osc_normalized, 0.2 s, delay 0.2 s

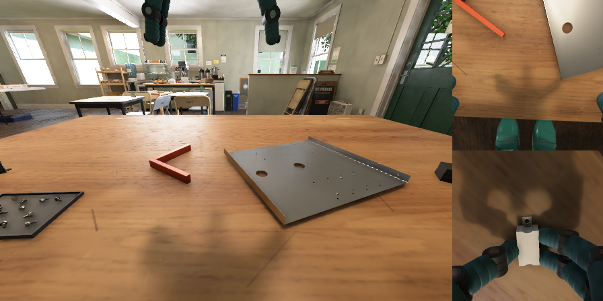R 313 -756 21, 0 0 -100, -73 68 0, 15, tips 0 -16 145, 12 16 146, -12 16 146. L 439 16 260, 0 0 -100, 0 -100 0, 126, tips 0 75 145, 12 -74 147, -12 -74 147. Base. Head 0 24. Camera 191 0 205, 91 0 -41, 0 -100 0

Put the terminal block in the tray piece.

[0.000, 0.000, 0.019, 0.000, 0.000, 0.000, 1.00, 0.000, 0.000, 0.000, 0.000, 0.000, 0.000, 0.000, 0.000, 0.000, 0.000, 0.000, 0.000, 0.000, 0.000, 0.000, -1.00, 0.000, 0.000, 0.000, 0.000, 0.000, 0.000, 0.000, 0.000, 0.000, 0.000, 0.000, 0.000, 0.000, 0.000]
